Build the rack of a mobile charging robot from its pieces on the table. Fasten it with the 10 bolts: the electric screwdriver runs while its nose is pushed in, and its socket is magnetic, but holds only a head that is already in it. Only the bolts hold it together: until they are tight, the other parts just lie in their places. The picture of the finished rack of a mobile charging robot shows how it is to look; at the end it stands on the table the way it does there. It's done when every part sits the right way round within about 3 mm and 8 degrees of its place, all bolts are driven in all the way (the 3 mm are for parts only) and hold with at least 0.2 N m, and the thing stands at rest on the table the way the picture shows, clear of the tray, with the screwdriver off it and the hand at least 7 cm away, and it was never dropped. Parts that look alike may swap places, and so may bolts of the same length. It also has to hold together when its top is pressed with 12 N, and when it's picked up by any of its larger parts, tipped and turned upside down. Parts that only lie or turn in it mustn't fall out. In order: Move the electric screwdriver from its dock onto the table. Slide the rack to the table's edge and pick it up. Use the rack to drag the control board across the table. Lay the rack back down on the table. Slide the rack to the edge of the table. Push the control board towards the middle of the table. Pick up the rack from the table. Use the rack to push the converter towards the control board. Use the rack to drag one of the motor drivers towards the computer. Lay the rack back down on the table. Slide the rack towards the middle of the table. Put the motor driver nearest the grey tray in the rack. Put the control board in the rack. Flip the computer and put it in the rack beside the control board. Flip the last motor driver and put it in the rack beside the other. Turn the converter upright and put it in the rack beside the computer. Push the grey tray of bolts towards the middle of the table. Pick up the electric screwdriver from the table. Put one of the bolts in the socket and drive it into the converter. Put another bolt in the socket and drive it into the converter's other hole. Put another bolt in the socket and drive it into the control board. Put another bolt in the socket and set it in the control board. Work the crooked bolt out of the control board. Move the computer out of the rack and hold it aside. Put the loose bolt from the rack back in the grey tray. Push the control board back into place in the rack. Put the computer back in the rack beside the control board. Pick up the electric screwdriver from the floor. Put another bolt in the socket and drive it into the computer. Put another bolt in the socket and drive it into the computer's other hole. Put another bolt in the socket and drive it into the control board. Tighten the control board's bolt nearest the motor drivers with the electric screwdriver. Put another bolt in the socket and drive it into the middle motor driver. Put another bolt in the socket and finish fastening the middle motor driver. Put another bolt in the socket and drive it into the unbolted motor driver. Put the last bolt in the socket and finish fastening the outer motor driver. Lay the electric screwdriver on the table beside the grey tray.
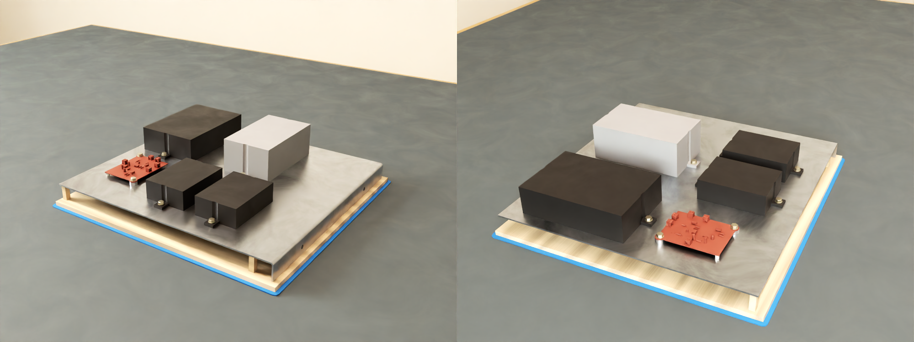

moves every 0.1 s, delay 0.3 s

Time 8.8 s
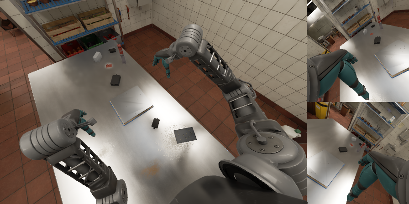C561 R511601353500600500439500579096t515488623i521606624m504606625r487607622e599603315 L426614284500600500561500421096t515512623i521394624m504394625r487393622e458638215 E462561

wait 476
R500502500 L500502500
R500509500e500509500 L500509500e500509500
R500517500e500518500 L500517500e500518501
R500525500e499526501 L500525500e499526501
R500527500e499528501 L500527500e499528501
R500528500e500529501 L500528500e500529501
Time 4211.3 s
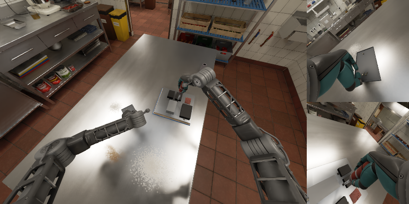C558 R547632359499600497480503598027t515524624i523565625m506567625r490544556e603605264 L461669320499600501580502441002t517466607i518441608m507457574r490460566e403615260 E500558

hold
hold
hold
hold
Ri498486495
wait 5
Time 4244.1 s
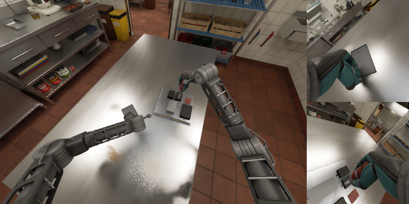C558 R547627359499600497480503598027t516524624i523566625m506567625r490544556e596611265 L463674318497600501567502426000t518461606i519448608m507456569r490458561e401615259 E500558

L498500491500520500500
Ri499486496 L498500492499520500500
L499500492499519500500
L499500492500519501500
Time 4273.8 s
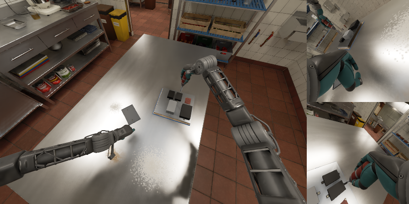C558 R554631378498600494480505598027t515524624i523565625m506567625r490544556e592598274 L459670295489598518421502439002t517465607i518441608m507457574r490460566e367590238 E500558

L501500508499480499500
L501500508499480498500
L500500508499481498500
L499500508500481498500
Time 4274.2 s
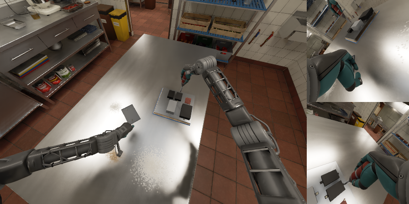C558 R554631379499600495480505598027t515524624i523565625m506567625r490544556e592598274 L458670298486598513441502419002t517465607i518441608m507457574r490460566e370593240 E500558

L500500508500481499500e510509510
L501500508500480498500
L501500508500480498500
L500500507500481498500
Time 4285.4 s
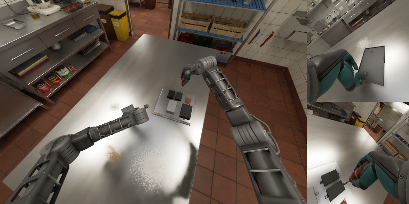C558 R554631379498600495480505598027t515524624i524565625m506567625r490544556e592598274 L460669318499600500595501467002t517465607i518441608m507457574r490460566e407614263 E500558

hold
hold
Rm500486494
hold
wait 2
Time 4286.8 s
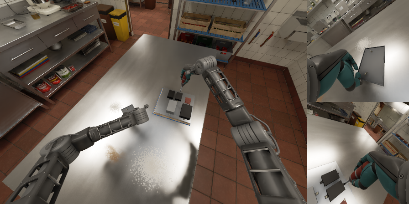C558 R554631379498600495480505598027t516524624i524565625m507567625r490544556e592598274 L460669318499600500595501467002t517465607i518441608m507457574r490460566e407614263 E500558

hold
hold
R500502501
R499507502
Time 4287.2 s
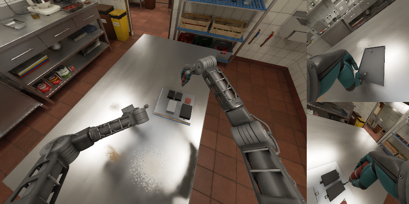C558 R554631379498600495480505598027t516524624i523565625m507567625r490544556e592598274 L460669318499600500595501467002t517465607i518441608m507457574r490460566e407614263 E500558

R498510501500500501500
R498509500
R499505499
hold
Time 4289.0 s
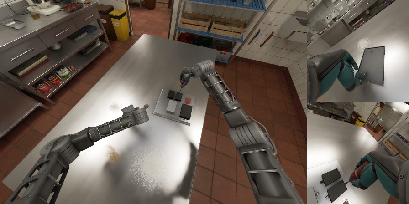C558 R554637379498600495480504598027t515524624i523565625m507567625r490544556e591600273 L460669318499600500595501467002t517465607i518441608m507457574r490460566e407614263 E500558

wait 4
R499500499
hold
R500500501
hold
R501501500i498487496
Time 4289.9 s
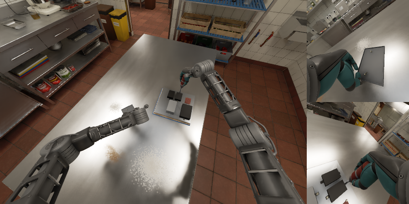C558 R554636379498600495480504598027t515524624i523565625m507567625r490544556e591600273 L460669318499600500595501467002t517465607i518441608m507457574r490460566e407614263 E500558

R501501499
R500501498
R499501498
R499501498
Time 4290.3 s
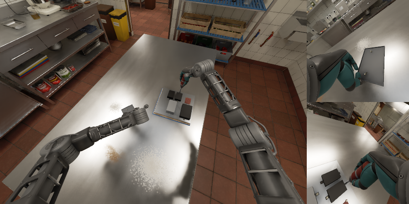C558 R554636379498600495480504598027t515524624i523565625m507567625r490544556e591600274 L460669318499600500595501467002t517465607i518441608m507457574r490460566e407614263 E500558

R498501499
R498501500t504531489
R498501501
R499501501
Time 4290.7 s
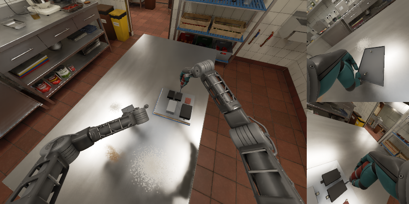C558 R554636378498600495480504598027t515524624i523565625m507567625r490544556e592600273 L460669318499600500595501467002t517465607i518441608m507457574r490460566e407614263 E500558

R500501501
R501501501t503531489
hold
R501501499
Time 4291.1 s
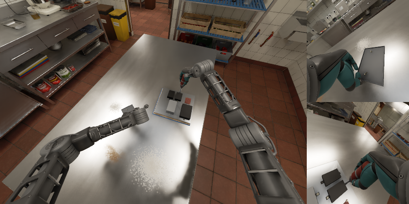C558 R553636379498600495480504598027t515524624i523565625m507567625r490544556e591600273 L460669318499600500595501467002t517465607i518441608m507457574r490460566e407614263 E500558

hold
R501501498
R500502498
R499502498
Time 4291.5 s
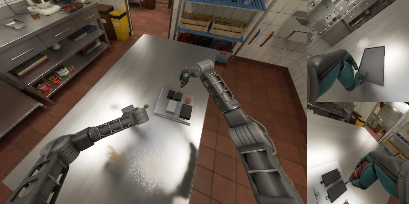C558 R553636379498600495480504598027t516524624i523565625m507567625r490544556e591600274 L460669318499600500595501467002t517465607i518441608m507457574r490460566e407614263 E500558

hold
R499502500
R499502501
Ri499487496
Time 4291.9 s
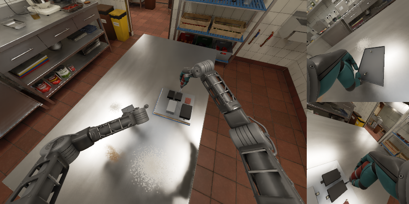C558 R554636378498600495480504598027t516524624i523565625m507567625r490544556e592600273 L460669318499600500595501467002t517465607i518441608m507457574r490460566e407614263 E500558

R500501501
hold
R501501500
hold
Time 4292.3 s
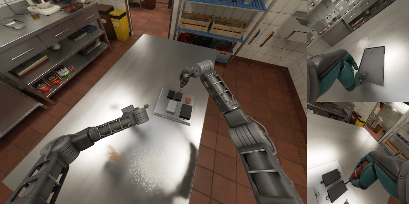C558 R553637379498600495480504598027t516524624i523565625m507567625r490544556e591600273 L460669318499600500595501467002t517465607i518441608m507457574r490460566e407614263 E500558

R501502499
R500502498
Re503499499
R499502499
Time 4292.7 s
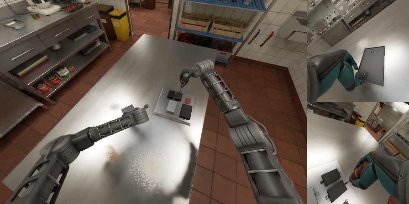C558 R554636379498600495480505598027t516524624i524565625m507567625r490544556e591600274 L460669318499600500595501467002t517465607i518441608m507457574r490460566e407614263 E500558

R498502499
R498502499
R498502500
R499502501
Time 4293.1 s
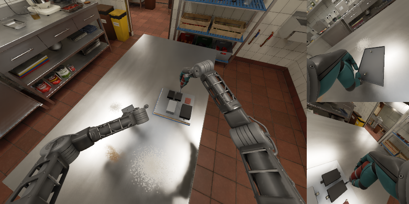C558 R554637379498600495480504598027t516524624i524565625m507567625r490544556e592600273 L460669318499600501595501467002t517465607i518441608m507457574r490460566e407614263 E500558

R500502501
hold
R501502500m499486495
R500502499
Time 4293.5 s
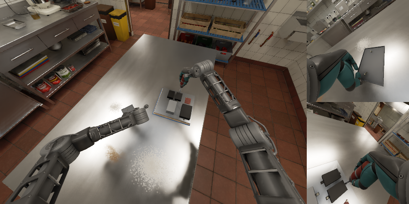C558 R553637379498600495480504598027t515524624i524565625m507567625r490544556e591599274 L460669318499600500595501467002t517465607i518441608m507457574r490460566e407614263 E500558

R500503499
hold
hold
R500502499
hold
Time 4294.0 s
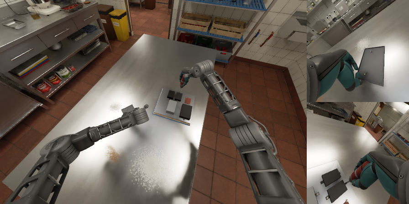C558 R553637379498600495480504598027t515524624i524565625m507567625r490544556e591599274 L460669318499600500595501467002t517465607i518441608m507457574r490460566e407614263 E500558

hold
hold
hold
hold
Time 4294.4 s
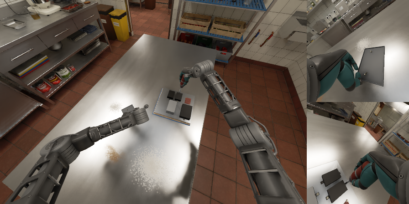C558 R553637379498600495480504598027t516524624i524565625m507567625r490544556e591600273 L460669318499600500595501467002t517465607i518441608m507457574r490460566e407614263 E500558

R500500499
R500499499
R499500499
R498501499
R499501499
R500501498t504531489
R502501498m499485494
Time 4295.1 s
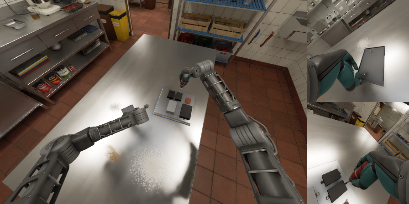C558 R553637379498600495480504598027t515524624i524565625m507567625r490544556e592600273 L460669318499600500595501467002t517465607i518441608m507457574r490460566e407614263 E500558

R502501499
R502501501
R502501502
R501501502
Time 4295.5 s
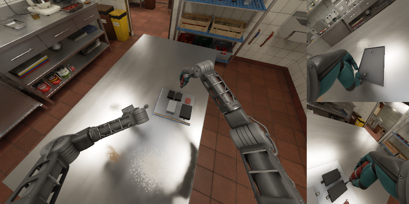C558 R554637378498600496480504598027t516524624i524565625m506567625r490544556e592600273 L460669318499600501595501467002t517465607i518441608m507457574r490460566e407614263 E500558

R499501502t502531489m500486495
R498501501
R497501500
R498501499
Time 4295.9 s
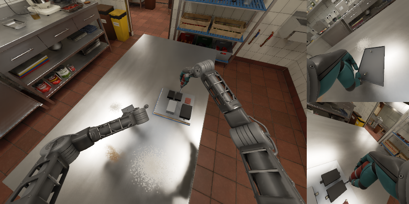C558 R554637379497600495480504598027t517524624i524565625m506566625r490544556e592599273 L460669318499600500595501467002t517465607i518441608m507457574r490460566e407614263 E500558

R498501498
R500502497
R500502497t502531489
R501502498
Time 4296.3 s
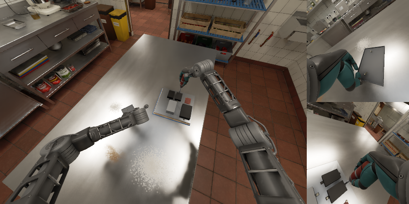C558 R553637379498600495480504598027t516524624i524565625m506566625r490544556e591599274 L460669318499600500595501467002t517465607i518441608m507457574r490460566e407614263 E500558

R502502499
R502502500
R501501501
R500501501
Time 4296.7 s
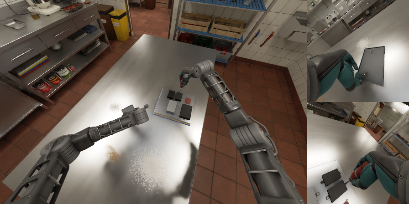C558 R553637378498600496480504598027t516524624i524565625m507567625r490544556e592600273 L460669318499600501595501467002t517465607i518441608m507457574r490460566e407614263 E500558

R499502501
R498502501
R498501500m499486494
R498501499
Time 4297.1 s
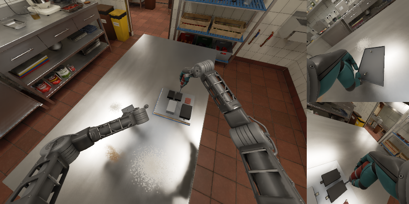C558 R554637379497600495480504598027t516524624i524565625m507567625r490544556e592600273 L460669318499600500595501467002t517465607i518441608m507457574r490460566e407614263 E500558

R499502498
R500502497
R501502497
R502502498
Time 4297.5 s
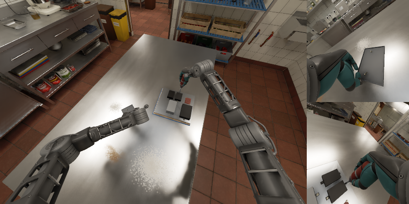C558 R553637379498600495480504598027t516524624i524565625m506566625r490544556e591599274 L460669318499600500595501467002t517465607i518441608m507457574r490460566e407614263 E500558

R502502499
R502502500
R501502501
R500502502
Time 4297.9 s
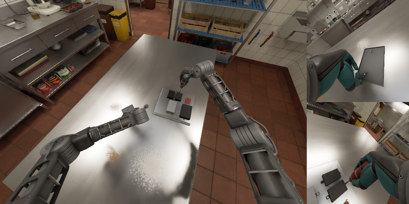C558 R554637378498600496480504598027t516524624i524565625m506567625r490544556e592600273 L460669318499600501595501467002t517465607i518441608m507457574r490460566e407614263 E500558

hold
R499502500
R498502499
R498502499
